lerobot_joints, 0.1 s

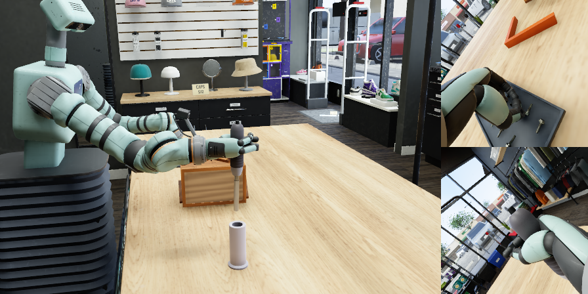R joints 60 23 83 83 63 -88 51, 581 -605 304, 88 48 5, 48 -88 -5, 0, tips 11 45 98, 17 27 97, 5 36 64. L joints 28 42 -29 108 61 -74 35, 488 172 0, -3 -5 -100, -87 50 0, 0, tips 15 -33 90, 16 -45 91, 6 -36 59. Torso joints 209. Base. Camera 354 -1507 543, 16 95 -27, 99 -17 -3
{"right_j1.pos": 60.3, "right_j2.pos": 22.8, "right_j3.pos": 83.1, "right_j4.pos": 83.0, "right_j5.pos": 62.8, "right_j6.pos": -88.0, "right_j7.pos": 51.3, "right_grip.pos": 0, "right_thumb_x.pos": 10.6, "right_thumb_y.pos": 44.7, "right_thumb_z.pos": 98.0, "right_index_x.pos": 17.1, "right_index_y.pos": 26.8, "right_index_z.pos": 96.8, "right_middle_x.pos": 5.0, "right_middle_y.pos": 36.0, "right_middle_z.pos": 64.0, "left_j1.pos": 27.8, "left_j2.pos": 41.9, "left_j3.pos": -28.8, "left_j4.pos": 108.5, "left_j5.pos": 61.0, "left_j6.pos": -74.3, "left_j7.pos": 35.3, "left_grip.pos": 0, "left_thumb_x.pos": 14.8, "left_thumb_y.pos": -33.4, "left_thumb_z.pos": 90.0, "left_index_x.pos": 15.8, "left_index_y.pos": -44.5, "left_index_z.pos": 91.5, "left_middle_x.pos": 5.6, "left_middle_y.pos": -36.5, "left_middle_z.pos": 58.6, "t1.pos": 209.4, "forward.pos": 0.0, "left.pos": 0.0, "turn_left.pos": 0.0}

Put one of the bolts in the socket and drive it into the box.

{"right_j1.pos": 60.4, "right_j2.pos": 22.8, "right_j3.pos": 83.0, "right_j4.pos": 83.1, "right_j5.pos": 62.6, "right_j6.pos": -88.2, "right_j7.pos": 51.5, "right_grip.pos": 0, "right_thumb_x.pos": 18.7, "right_thumb_y.pos": 58.5, "right_thumb_z.pos": 92.0, "right_index_x.pos": 19.1, "right_index_y.pos": 16.2, "right_index_z.pos": 89.1, "right_middle_x.pos": 5.2, "right_middle_y.pos": 35.9, "right_middle_z.pos": 61.7, "left_j1.pos": 27.8, "left_j2.pos": 41.9, "left_j3.pos": -28.8, "left_j4.pos": 108.4, "left_j5.pos": 60.9, "left_j6.pos": -74.3, "left_j7.pos": 35.2, "left_grip.pos": 0, "left_thumb_x.pos": 13.8, "left_thumb_y.pos": -34.4, "left_thumb_z.pos": 89.0, "left_index_x.pos": 15.6, "left_index_y.pos": -44.1, "left_index_z.pos": 90.9, "left_middle_x.pos": 5.5, "left_middle_y.pos": -36.4, "left_middle_z.pos": 58.4, "t1.pos": 209.4, "forward.pos": 0.0, "left.pos": 0.2, "turn_left.pos": 0.0}
